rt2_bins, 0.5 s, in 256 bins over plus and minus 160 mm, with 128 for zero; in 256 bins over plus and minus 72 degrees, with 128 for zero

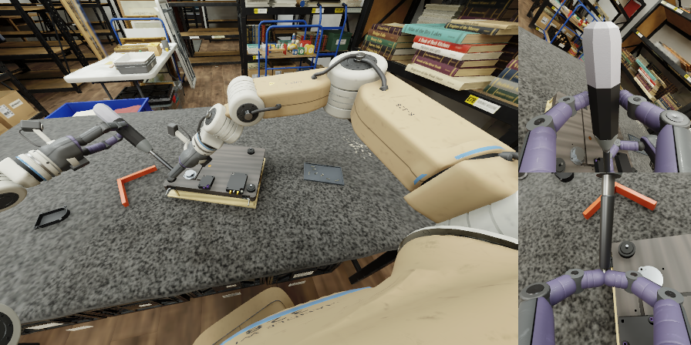R 530 1 891, 39 59 -70, 72 -67 -17, 0, tips 0 -7 130, 0 6 131. L 622 79 1009, 53 -85 -5, -56 -39 73, 25, tips 0 21 145, 0 -21 146. Base. Head -29 46. Camera 106 -39 1255, 61 -34 -72, -49 -87 0

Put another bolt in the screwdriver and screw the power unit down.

0 128 128 128 128 128 128 243 128 123 129 128 136 130 128 128 128 128 128 128 235 128 128 128 128 128 128 128 128 128 128 128
